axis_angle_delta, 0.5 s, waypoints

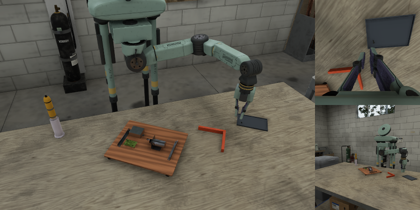R 635 423 77, -1 -1 -100, 65 76 -1, 12. Base. Camera 1392 -207 779, -78 22 -58, 28 96 -1

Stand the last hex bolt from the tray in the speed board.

position: 0.7 2.0 -3.7; rotation: 0.14 -0.14 0.98 2.5
